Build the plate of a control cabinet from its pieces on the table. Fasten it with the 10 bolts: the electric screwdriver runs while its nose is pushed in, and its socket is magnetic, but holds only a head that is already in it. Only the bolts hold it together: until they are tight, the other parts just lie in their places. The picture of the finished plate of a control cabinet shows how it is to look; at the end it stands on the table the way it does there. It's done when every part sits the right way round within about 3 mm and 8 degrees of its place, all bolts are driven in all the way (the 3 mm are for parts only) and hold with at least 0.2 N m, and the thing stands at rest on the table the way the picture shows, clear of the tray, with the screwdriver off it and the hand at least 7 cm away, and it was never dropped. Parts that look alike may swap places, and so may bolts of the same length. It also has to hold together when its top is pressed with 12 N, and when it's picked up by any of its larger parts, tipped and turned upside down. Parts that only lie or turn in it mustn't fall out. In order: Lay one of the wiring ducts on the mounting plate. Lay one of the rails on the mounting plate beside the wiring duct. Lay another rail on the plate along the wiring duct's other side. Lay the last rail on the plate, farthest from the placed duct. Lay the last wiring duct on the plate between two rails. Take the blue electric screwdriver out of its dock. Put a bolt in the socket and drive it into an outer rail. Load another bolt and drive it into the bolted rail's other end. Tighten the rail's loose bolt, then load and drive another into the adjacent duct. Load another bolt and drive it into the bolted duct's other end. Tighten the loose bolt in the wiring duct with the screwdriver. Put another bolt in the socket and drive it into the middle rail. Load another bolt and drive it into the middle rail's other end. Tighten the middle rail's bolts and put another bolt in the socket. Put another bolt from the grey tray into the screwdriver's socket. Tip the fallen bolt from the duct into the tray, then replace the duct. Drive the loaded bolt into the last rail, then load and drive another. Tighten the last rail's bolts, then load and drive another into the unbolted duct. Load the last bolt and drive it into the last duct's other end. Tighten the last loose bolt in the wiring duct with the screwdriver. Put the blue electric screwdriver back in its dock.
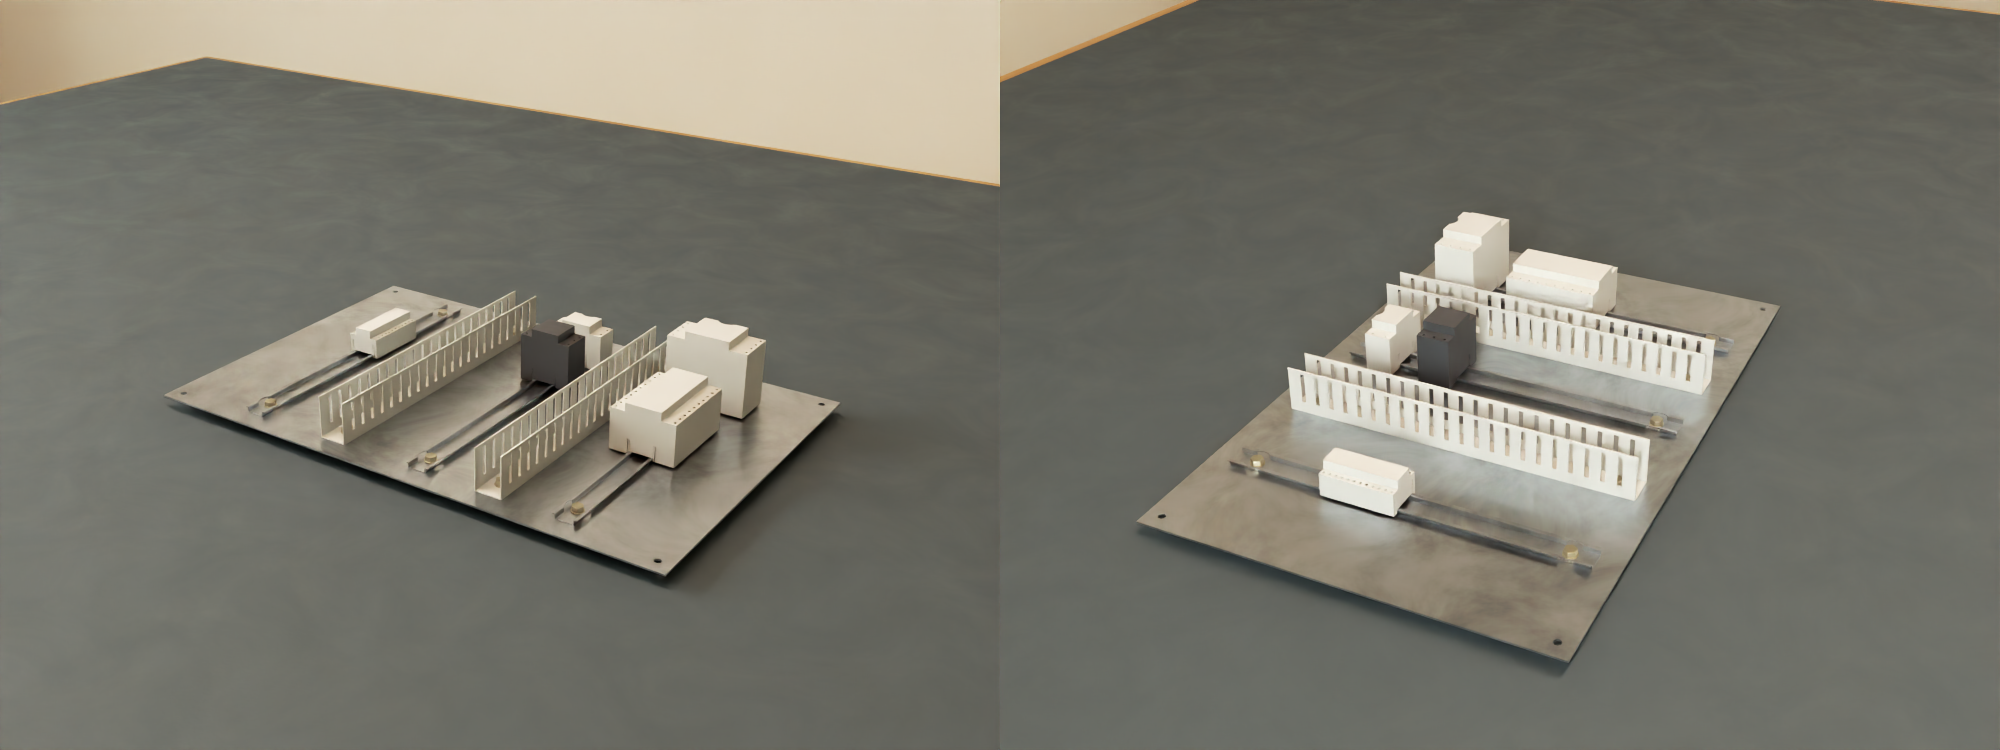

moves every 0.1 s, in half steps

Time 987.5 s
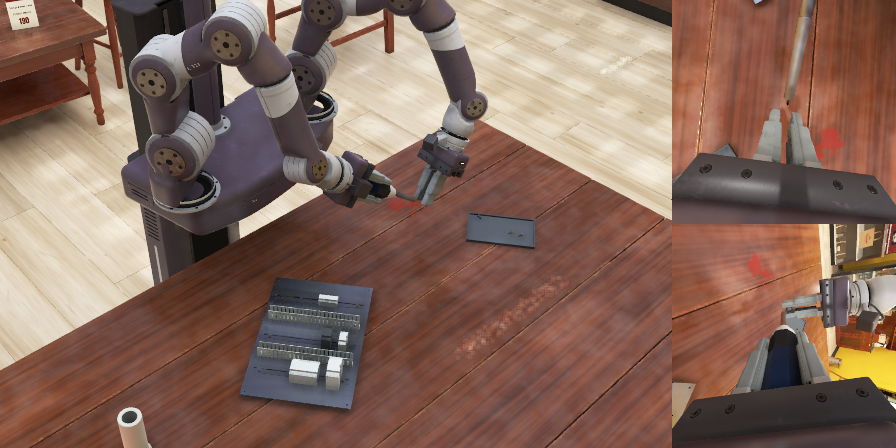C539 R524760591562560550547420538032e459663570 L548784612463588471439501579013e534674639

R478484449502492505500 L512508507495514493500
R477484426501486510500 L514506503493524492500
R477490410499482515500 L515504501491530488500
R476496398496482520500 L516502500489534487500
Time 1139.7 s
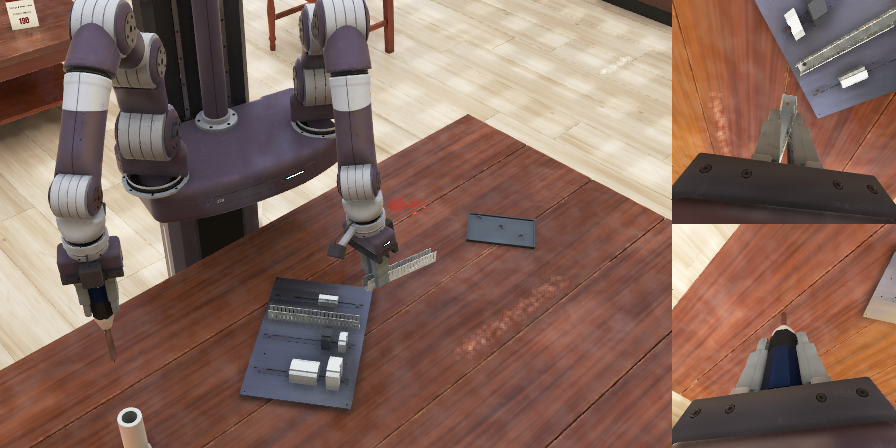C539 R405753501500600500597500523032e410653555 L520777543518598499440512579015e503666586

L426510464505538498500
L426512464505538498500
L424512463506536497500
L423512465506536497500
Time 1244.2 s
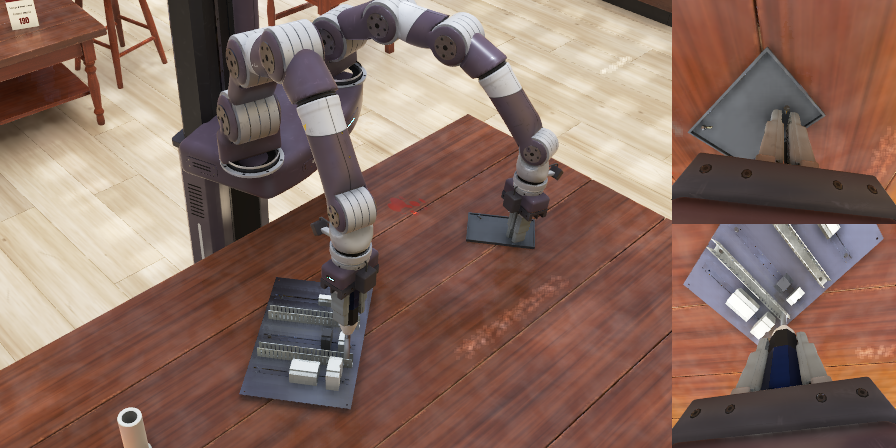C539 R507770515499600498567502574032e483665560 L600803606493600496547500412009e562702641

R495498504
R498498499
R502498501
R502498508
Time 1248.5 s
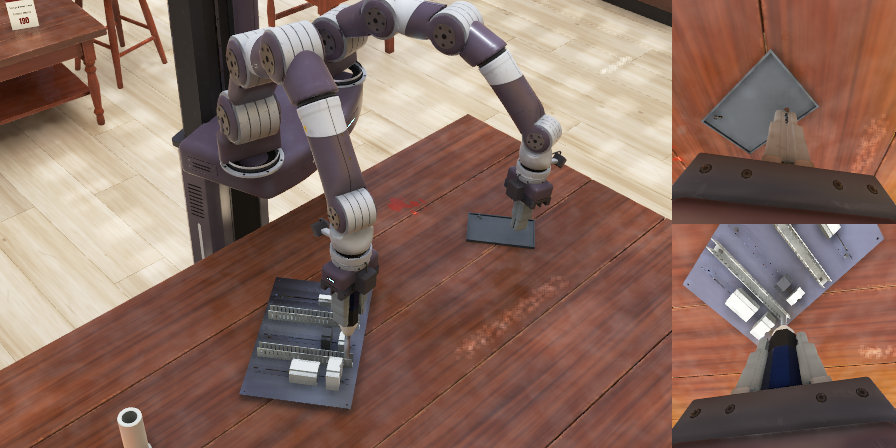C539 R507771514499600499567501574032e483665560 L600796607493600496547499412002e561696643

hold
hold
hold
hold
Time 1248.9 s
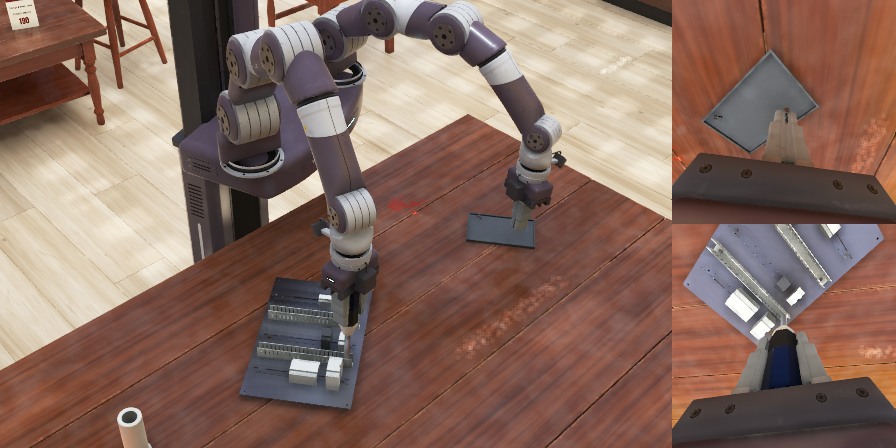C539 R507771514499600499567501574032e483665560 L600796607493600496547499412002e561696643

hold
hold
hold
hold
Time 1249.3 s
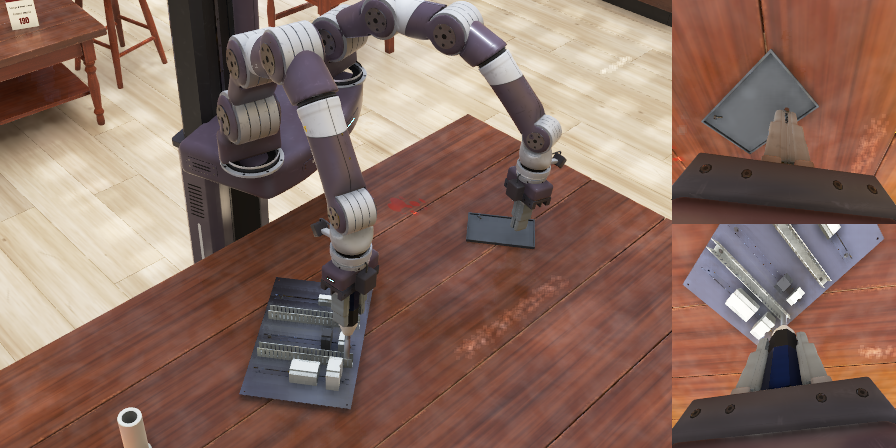C539 R507771514499600499567501574032e483665560 L600796607493600496547499412002e561696643

hold
hold
hold
hold
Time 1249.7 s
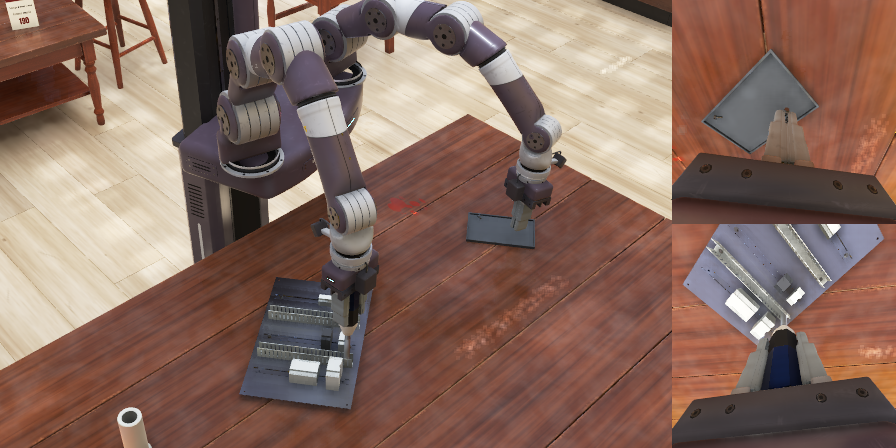C539 R507771514499600499567501574032e483665560 L600796607493600496547499412002e561696643

hold
hold
R498496504
R498500504
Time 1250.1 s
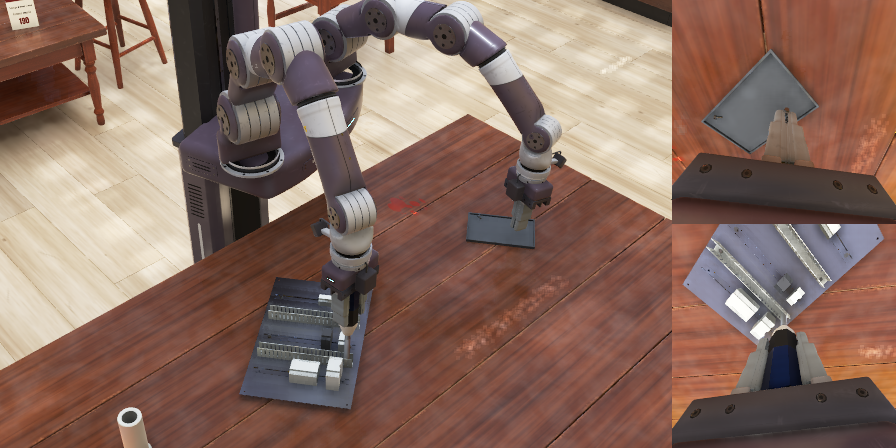C539 R507771514499600499567501574032e483665560 L600796607493600496547499412002e561696643

R498502504
R501504503
R501506503
hold
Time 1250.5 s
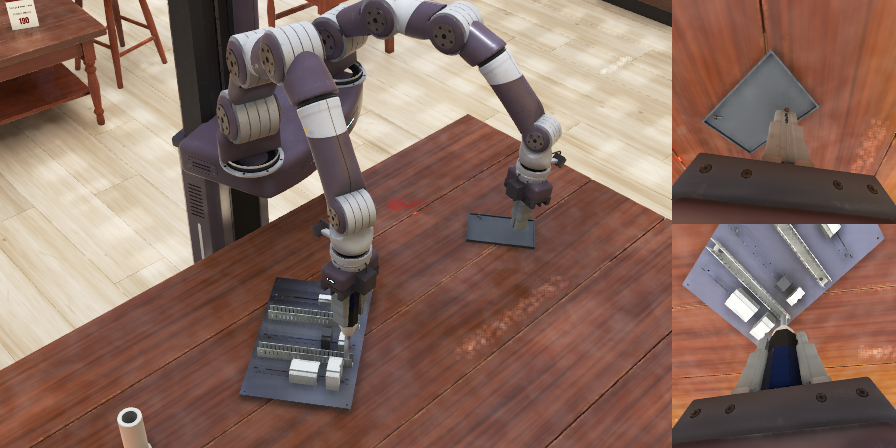C539 R507771514499600499568501574032e483666559 L600796607493600496547499412002e561696643

R498504504
hold
hold
hold
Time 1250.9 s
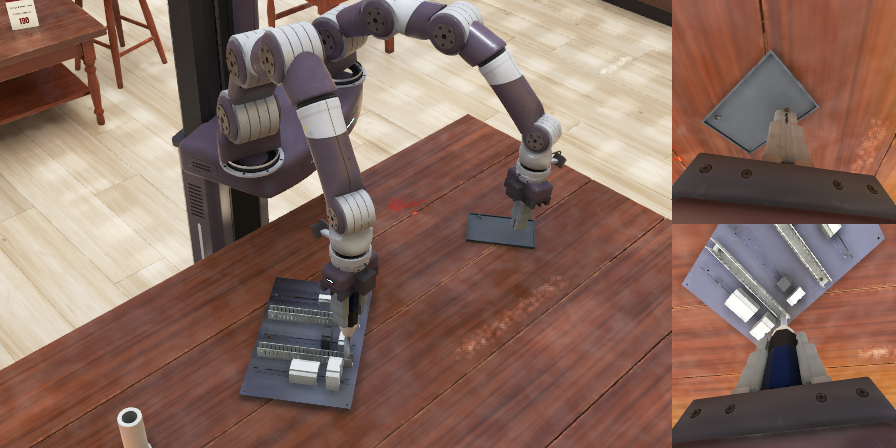C539 R507771514499600499567501574032e483666559 L600796607493600496547499412002e561696643

hold
R498504504
hold
hold
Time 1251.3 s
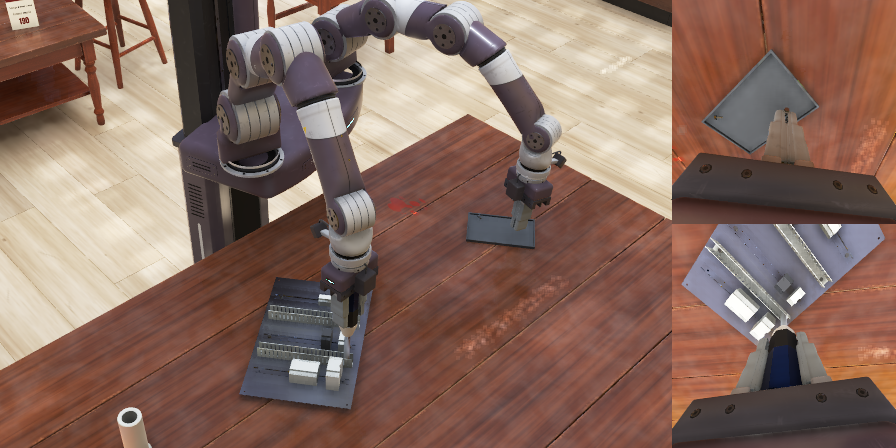C539 R507771514500600499567501574032e483666559 L600796607493600496547499412002e561696643

hold
R498504504
hold
hold
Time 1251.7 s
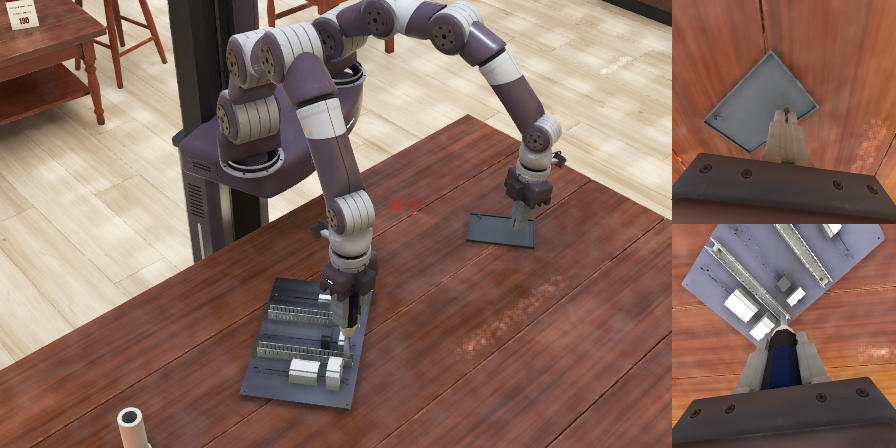C539 R507772514500600499567501574032e483666559 L600796607493600496547499412002e561696643

R498504504
hold
R498504504
hold
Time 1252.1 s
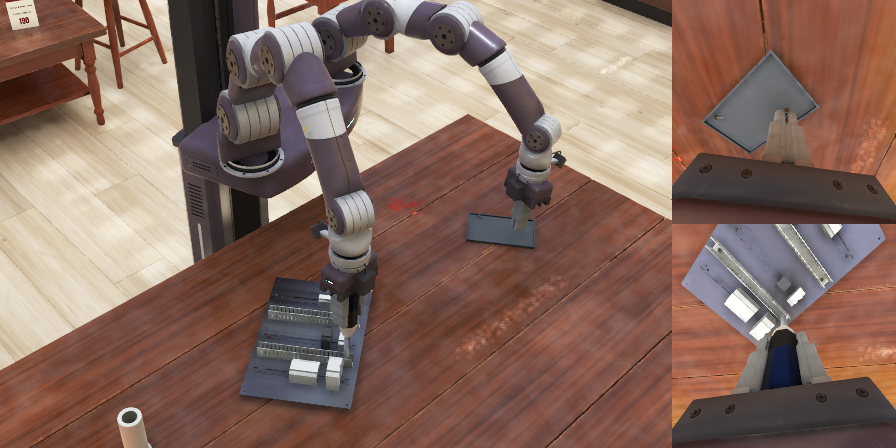C539 R507772514500600499567501574032e483666559 L600796607493600496547499412002e561696643

hold
hold
hold
hold
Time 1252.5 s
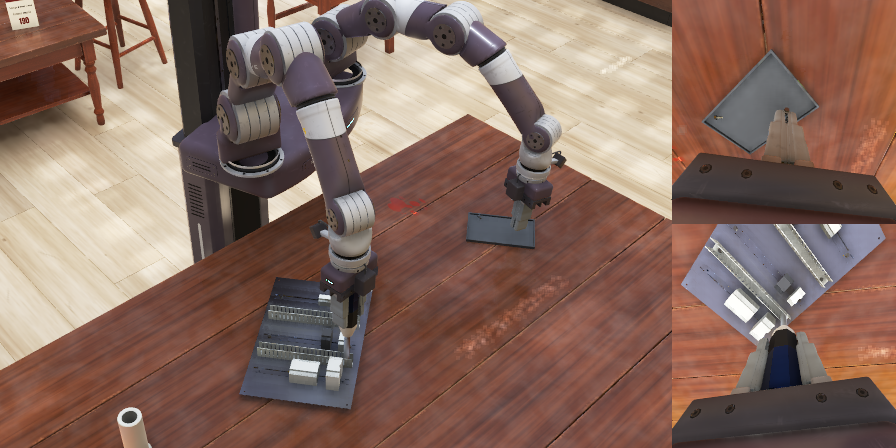C539 R507772514500600499567501574032e483666559 L600796607493600496547499412002e561696643

hold
hold
hold
hold
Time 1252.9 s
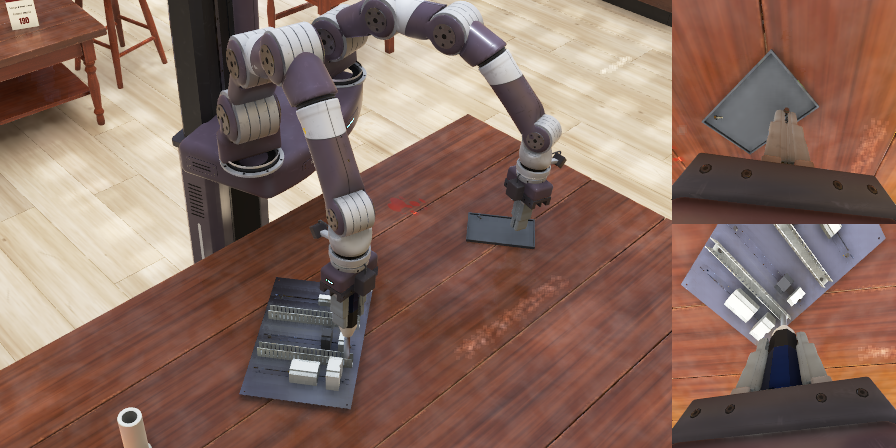C539 R507772514500600499567501574032e483666559 L600796607493600496547499412002e561696643

hold
hold
hold
R501496503
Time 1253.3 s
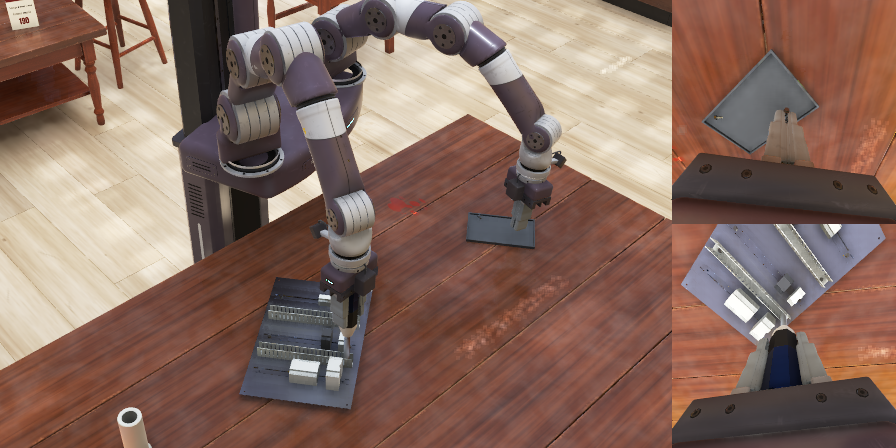C539 R507772514500600499567501574032e483666559 L600796607493600496547499412002e561696643

R500486504
R495472504
R487454507
R466452509
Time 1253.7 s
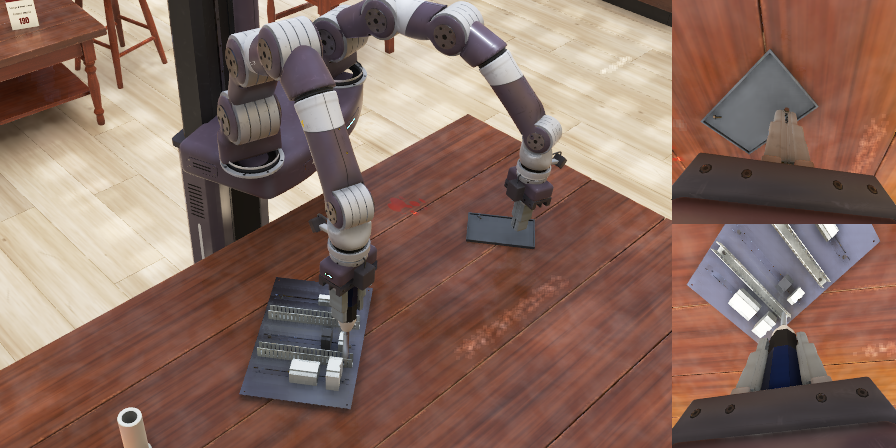C539 R506767515500600499567501574032e481663561 L600796607493600496547499412002e561696643

R444462510
R420478513
R402492517
R396498518
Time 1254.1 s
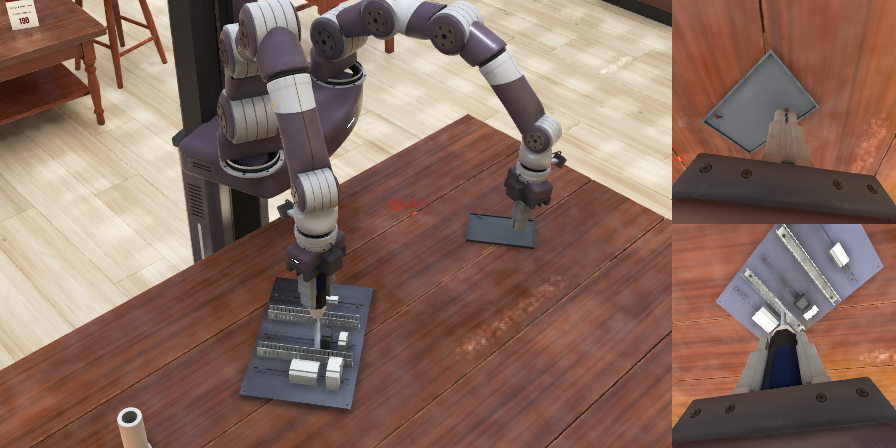C539 R490762517500600499567500574032e473658566 L600796607493600496547499412002e561696643

R397496517
R410498514
R426502514
R451506510
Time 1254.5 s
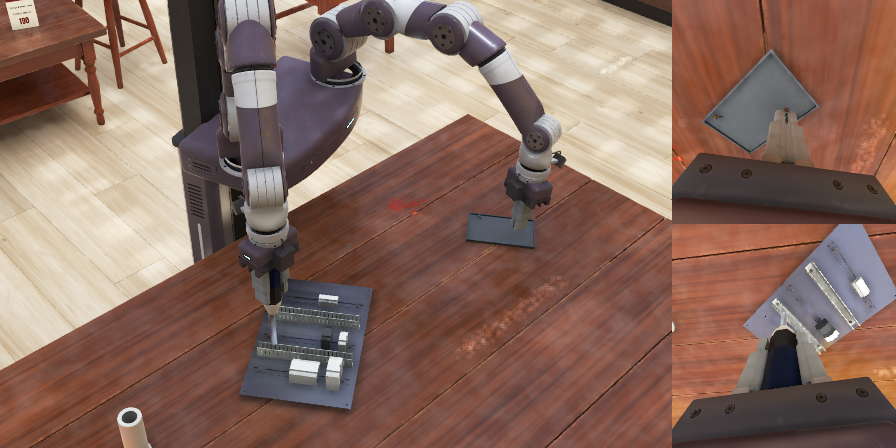C539 R472763520500600499567500574032e464656569 L600796607493600496547499412002e561697643

R474506506
hold
R496498503500500500500
R498496504
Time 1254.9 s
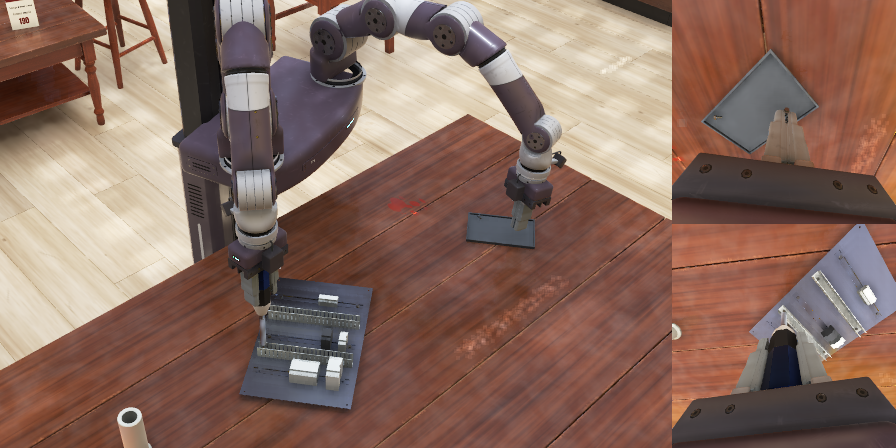C539 R469764520500600500567500574032e463656568 L600796607493600496547499412002e561697643

hold
hold
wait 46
R501498503
R501502503
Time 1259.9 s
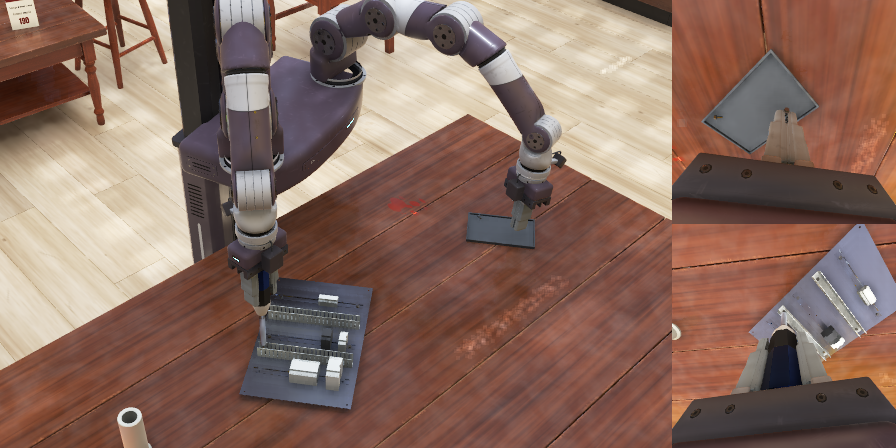C539 R469765520500600500567500574032e463656568 L600796607493600496547499412002e561697643

R501506503
R501506503
R501506503
R500504504
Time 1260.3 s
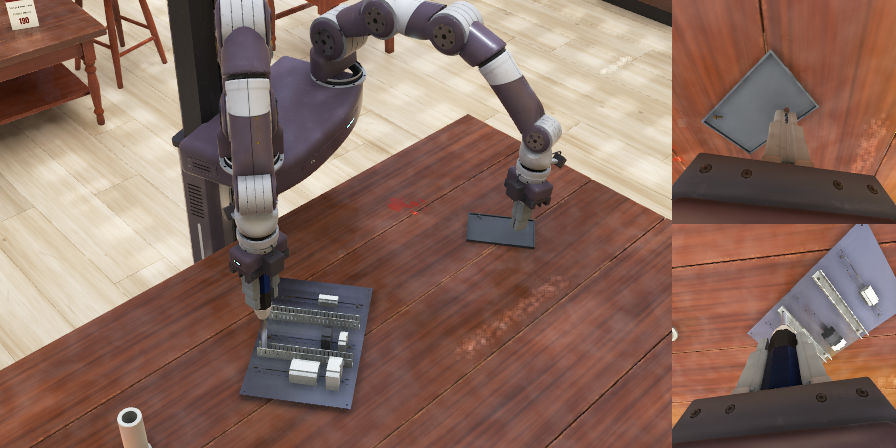C539 R469767520500600500567500574032e463657567 L600796607493600496547499412002e561697643

R500504504
R498504504
hold
hold
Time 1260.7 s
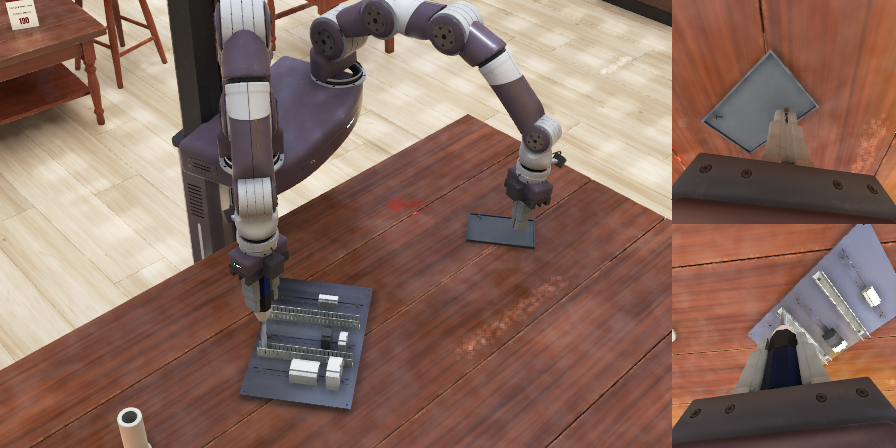C539 R469768521500600500567500574032e463658566 L600796607493600496547499412002e561696643

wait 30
R499498502
R499502502
R498506504
R498506504
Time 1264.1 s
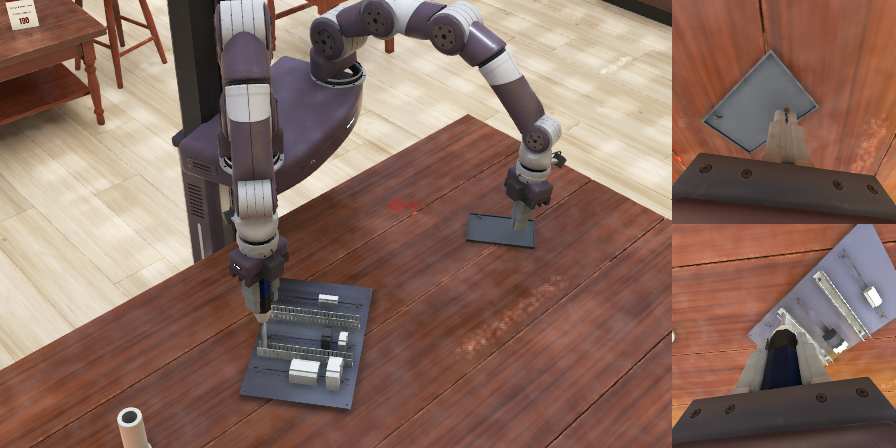C539 R469769521500600500567500574032e463658565 L600796607493600496547499412002e561697643

R499504502
R499502502
R498504504
R498506504
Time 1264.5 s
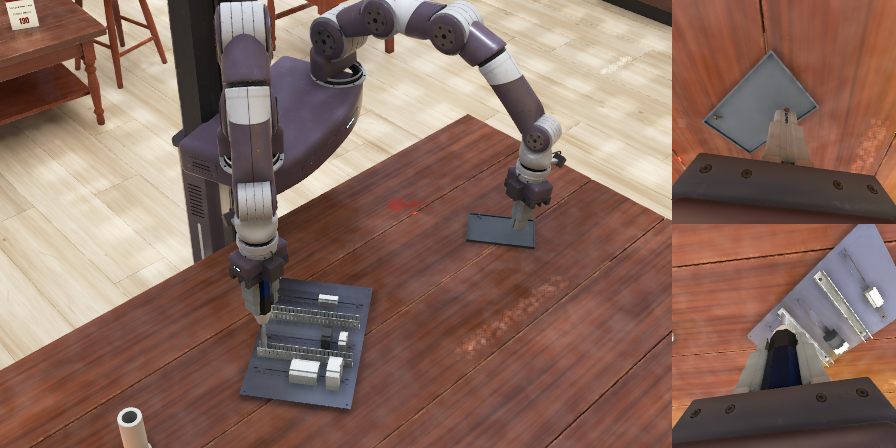C539 R469770521500600500567500574032e463659565 L600796607493600496547499412002e561697643

hold
R499504502
R499504502
R499504502
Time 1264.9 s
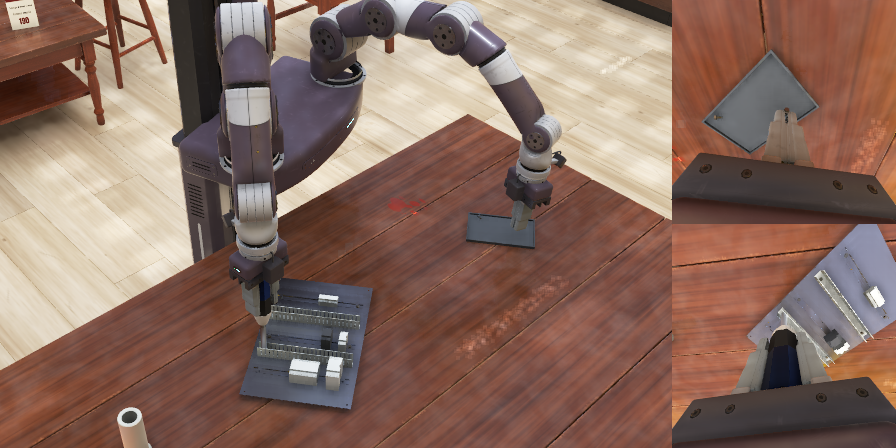C539 R469771520500600499567501574032e464659564 L600796607493600496547499412002e561697643

R501506503
R498506504
hold
hold
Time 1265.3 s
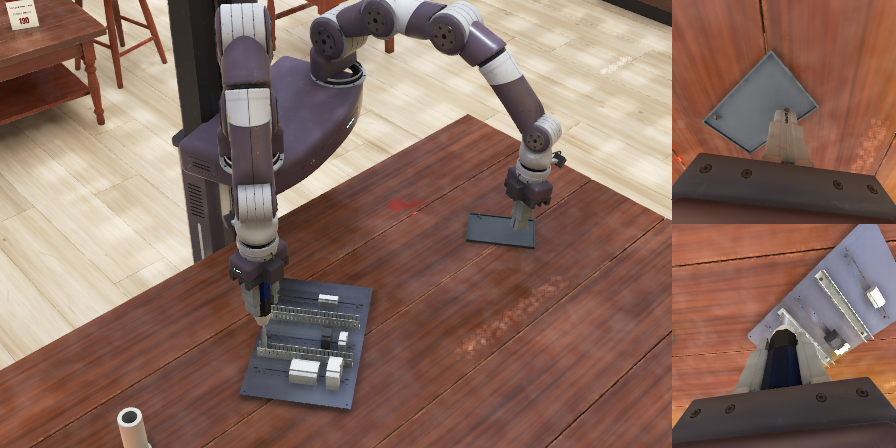C539 R469771520500600500567500574032e463659564 L600796607493600496547499412002e561697643

hold
hold
hold
hold
